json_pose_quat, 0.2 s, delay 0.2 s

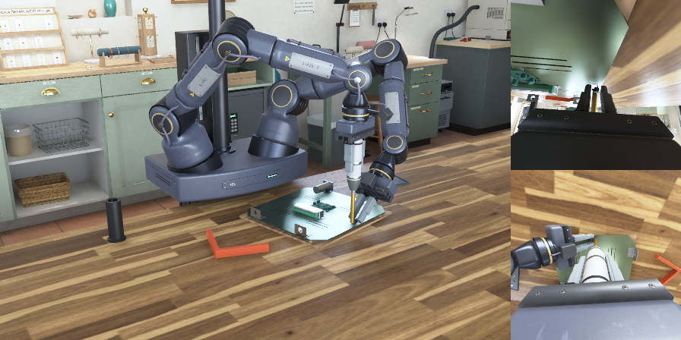R 512 91 180, 0 0 -100, 28 -96 0, 35. L 509 111 33, 16 -72 -67, 98 21 1, 17. Base. Camera 1546 -836 614, -81 50 -31, 53 85 -2
{"right": {"position": [0.512, 0.091, 0.180], "rotation": [0.000, 0.990, 0.144, 0.000], "gripper": 0.035}, "left": {"position": [0.509, 0.111, 0.033], "rotation": [0.316, 0.577, 0.710, -0.252], "gripper": 0.017}, "base": [0.000, 0.000, 0.000]}

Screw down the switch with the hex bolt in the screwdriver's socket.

{"right": {"position": [0.512, 0.091, 0.179], "gripper": 0.000}, "left": {"position": [0.508, 0.111, 0.033], "rotation": [0.315, 0.577, 0.710, -0.252]}}
